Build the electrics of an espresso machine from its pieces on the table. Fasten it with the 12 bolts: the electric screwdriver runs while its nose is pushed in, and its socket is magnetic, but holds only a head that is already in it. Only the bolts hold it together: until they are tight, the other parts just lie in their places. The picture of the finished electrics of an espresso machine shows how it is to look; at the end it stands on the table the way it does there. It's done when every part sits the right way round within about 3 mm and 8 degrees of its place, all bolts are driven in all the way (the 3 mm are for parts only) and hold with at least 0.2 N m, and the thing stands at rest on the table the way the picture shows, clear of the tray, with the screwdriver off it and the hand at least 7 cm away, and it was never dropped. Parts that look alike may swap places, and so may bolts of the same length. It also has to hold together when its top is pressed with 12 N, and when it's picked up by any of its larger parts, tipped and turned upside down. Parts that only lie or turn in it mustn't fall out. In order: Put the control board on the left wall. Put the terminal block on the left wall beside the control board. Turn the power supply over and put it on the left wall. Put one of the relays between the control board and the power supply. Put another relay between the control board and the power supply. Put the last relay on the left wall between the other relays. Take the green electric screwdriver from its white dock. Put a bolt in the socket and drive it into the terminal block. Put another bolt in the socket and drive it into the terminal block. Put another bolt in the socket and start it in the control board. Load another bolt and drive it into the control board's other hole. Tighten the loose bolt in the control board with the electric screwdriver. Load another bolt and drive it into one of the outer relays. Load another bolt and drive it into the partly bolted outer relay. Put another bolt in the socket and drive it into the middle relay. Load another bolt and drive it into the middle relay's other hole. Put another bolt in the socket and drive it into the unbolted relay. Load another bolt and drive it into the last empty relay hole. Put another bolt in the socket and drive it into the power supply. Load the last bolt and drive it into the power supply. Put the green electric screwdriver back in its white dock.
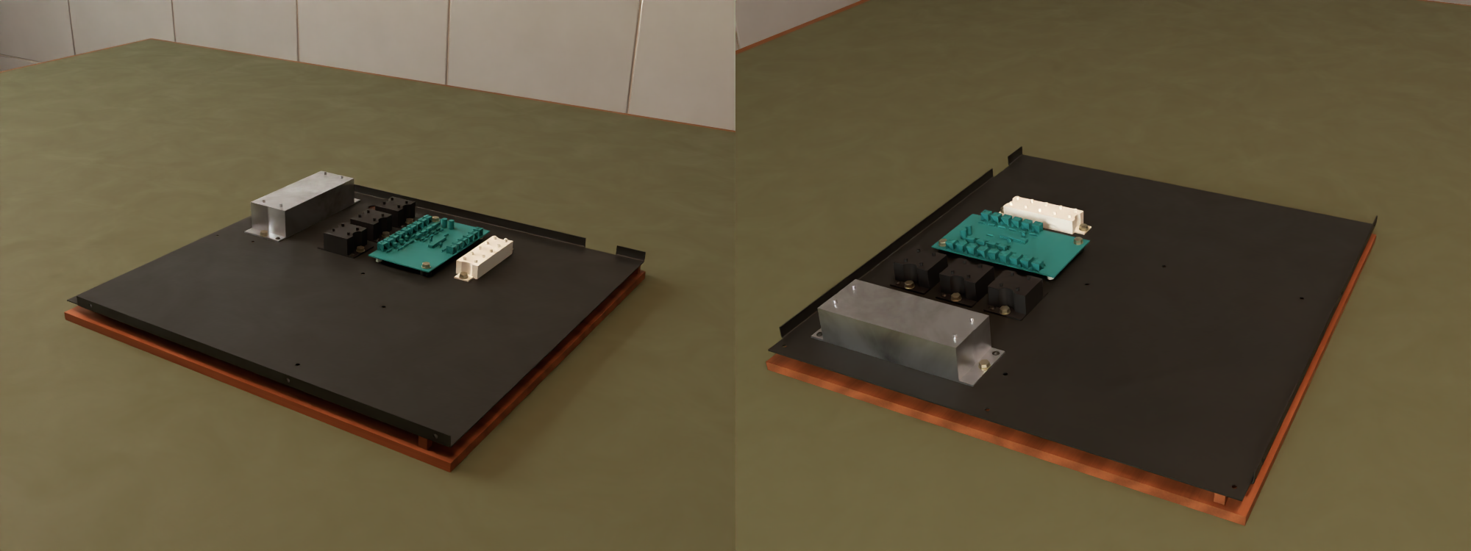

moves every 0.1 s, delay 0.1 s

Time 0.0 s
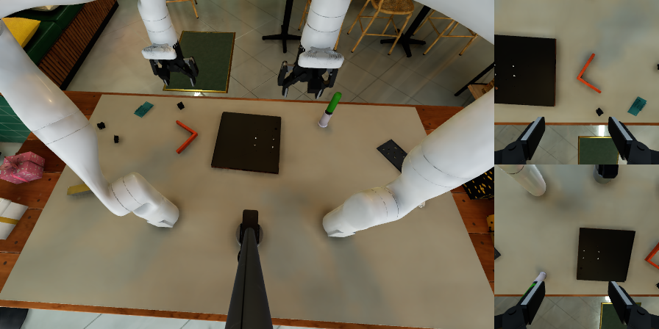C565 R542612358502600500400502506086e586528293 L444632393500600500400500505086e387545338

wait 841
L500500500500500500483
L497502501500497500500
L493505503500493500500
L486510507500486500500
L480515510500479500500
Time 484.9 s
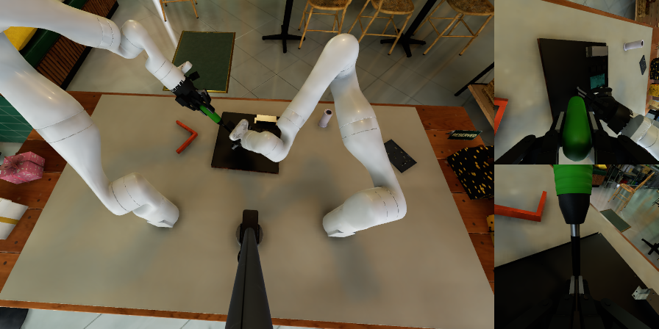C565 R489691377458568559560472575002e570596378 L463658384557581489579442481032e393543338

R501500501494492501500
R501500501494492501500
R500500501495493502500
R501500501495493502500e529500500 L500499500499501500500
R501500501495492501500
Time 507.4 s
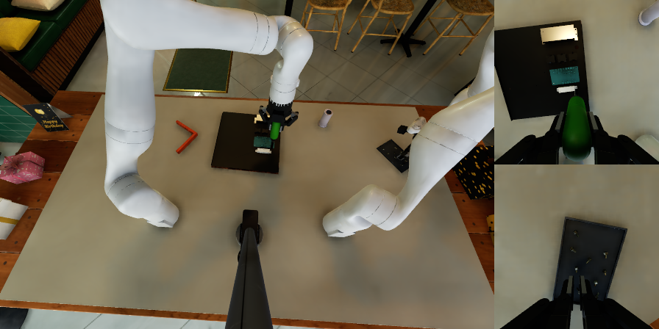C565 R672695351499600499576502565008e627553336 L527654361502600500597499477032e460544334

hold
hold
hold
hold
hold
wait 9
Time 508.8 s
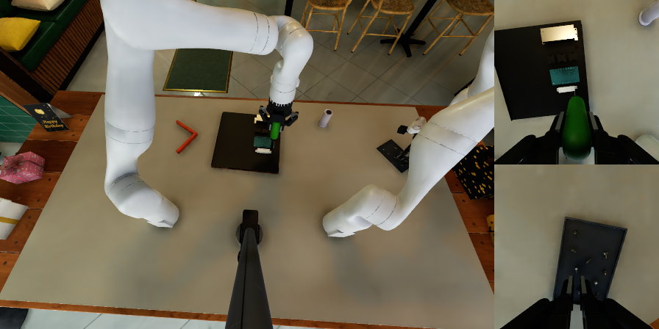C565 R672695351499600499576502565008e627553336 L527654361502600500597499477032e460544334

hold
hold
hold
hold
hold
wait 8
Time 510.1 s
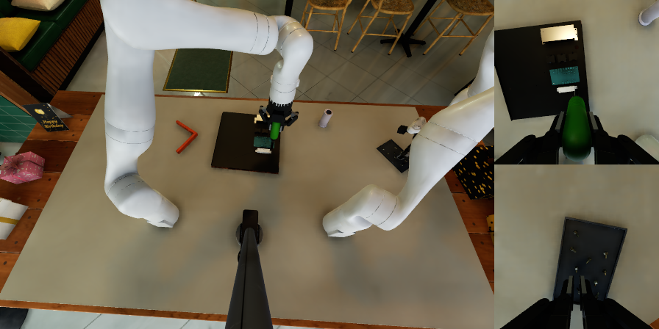C565 R672695351499600499576502565008e627553336 L527654361502600500597499477032e460544334

hold
hold
hold
hold
hold
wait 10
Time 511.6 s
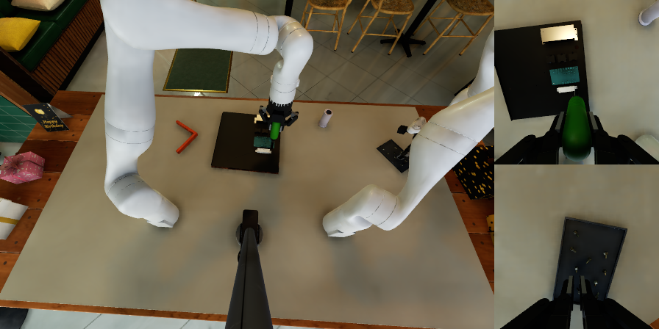C565 R672695351499600499576502565008e627553336 L527654361502600500597499477032e460544334

hold
hold
hold
hold
hold
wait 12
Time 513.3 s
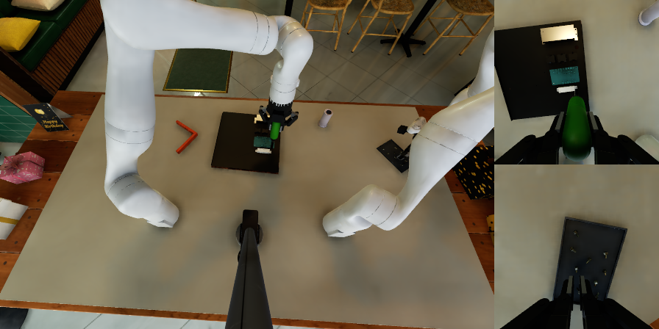C565 R672695351499600499576502565008e627553336 L527654361502600500597499477032e460544334

R500501500 L500500500e499501504
R500503500 L500502500
R499505500 L500505500
R499507499500501500500 L500508499
R500508499 L499510500
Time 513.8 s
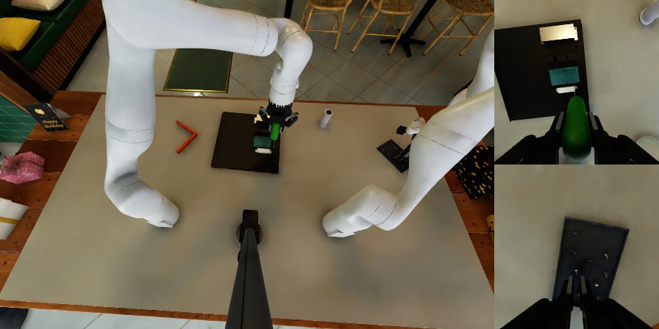C565 R672697351499600499576502565008e628553336 L528655361502600501597499477032e460545336

R500508499 L499510500
R500506501 L500507501
R500505500 L500505500
L500503500
R501501500
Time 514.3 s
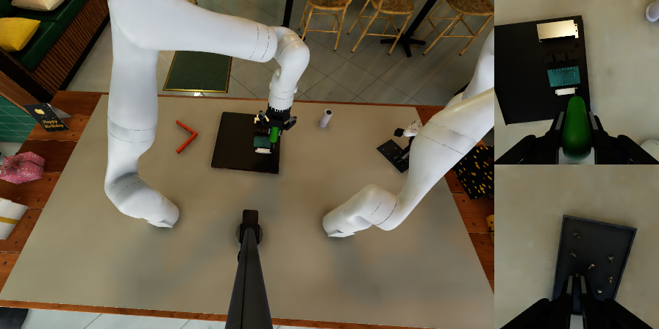C565 R672700351499600499576502565008e630555338 L527660361501600500597499477032e461546337

L500500500
R501501500500500500495
hold
hold
hold
hold
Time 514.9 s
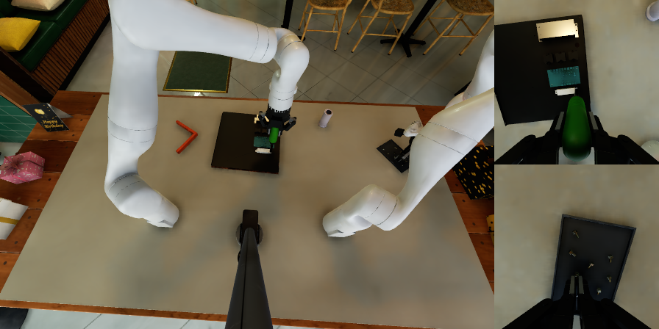C565 R672700351499600499576501564002e630555337 L527661361501600500597499477032e461546337

hold
hold
hold
hold
hold
hold
hold
hold
hold
hold
hold
L500500500
L500501500
hold
L500501500
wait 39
L500502500
L500503500
L500505500
L499506500
hold
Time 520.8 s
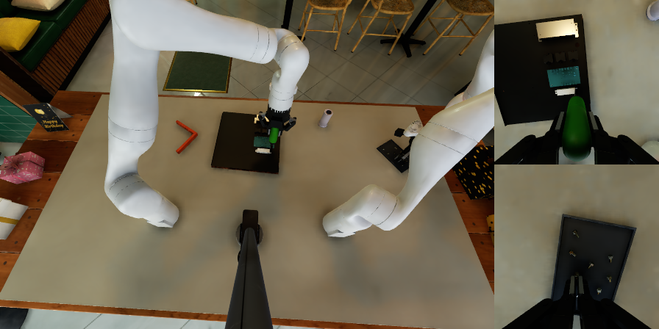C565 R672700351499600499576501565002e630555338 L527661361501600500597499477032e462546337

L499505500
hold
hold
L500505500
hold
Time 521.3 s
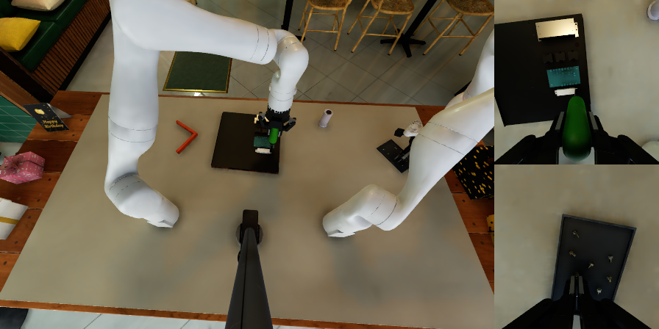C565 R672700351499600499576501565002e630555338 L527662361502600500597499477032e462546337

L500505500
L499505500
L499505500
hold
L500505500
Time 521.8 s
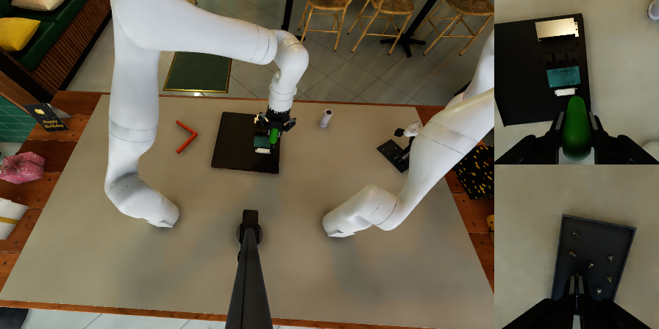C565 R672700351499600499576501565002e630555338 L527662361501600500597499477032e462547337

hold
hold
L500506500
hold
hold
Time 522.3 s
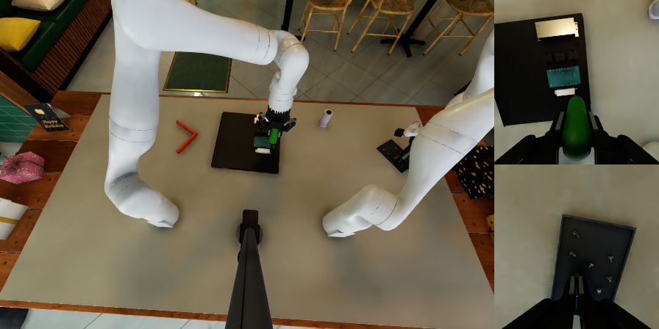C565 R672700351499600499576501565002e630555338 L527662361501600500597499477032e462547337

hold
hold
L499505500
hold
hold
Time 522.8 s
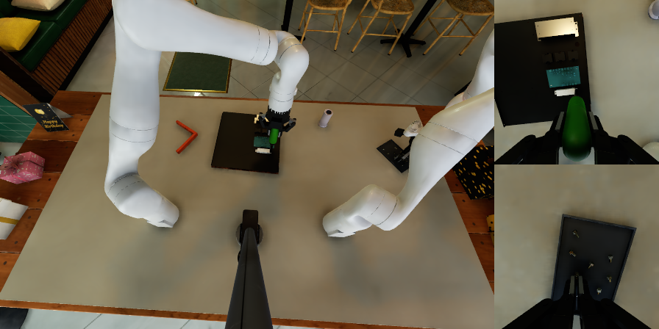C565 R672700351499600499576502565002e630555338 L527662361501600500597499477032e462547338

hold
hold
L499506500
L499504500
hold
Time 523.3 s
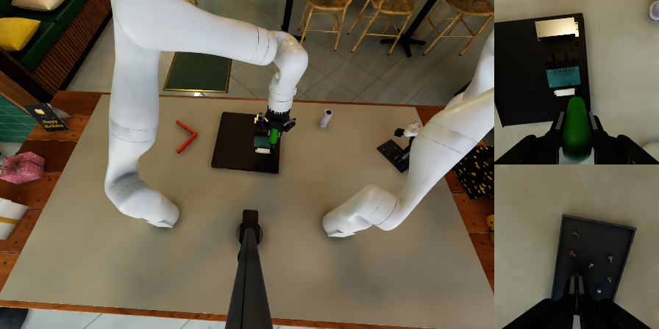C565 R672700351499600499576502565002e630555338 L527663361502600500597498478031e462547337

hold
hold
hold
hold
hold
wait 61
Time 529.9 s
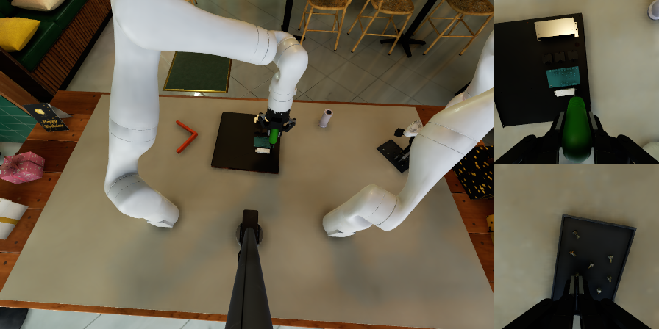C565 R672700351499600499576502565002e630555338 L527663361502600500597498477031e462547338

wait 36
R500500500
R500497500e496499503 L500502500
R499494501 L500498500
R494488503 L499492500
R487484504500499501500 L497486499
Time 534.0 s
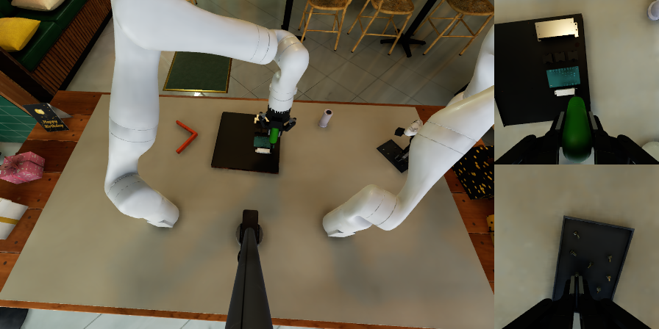C565 R672699351499600499576502565002e629555338 L527662361501600500597499477031e462547337

R474483507501497503500 L492480496500501499500
R463486508501496505500 L486481493499502498500
R454489512501495505500 L477488487499503496500
R450490513501495505500 L469492483499505494500
R448492513502495505500 L463497483499506492500
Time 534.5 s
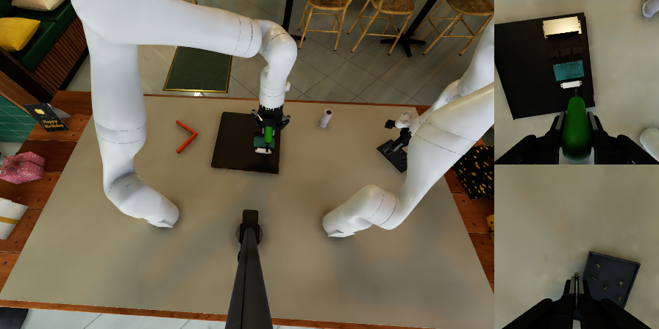C565 R654691356492600501572505569002e619548334 L519655357506600499596494473031e453541333

R449494512502495505500e480491495 L460499487498506492500
R449496511502495506500 L462499489498506493500
R450498511502495506500 L465499492499505493500
R450498510502495506500 L469499496499505493500
R448498508502495506500 L472499499499505494500
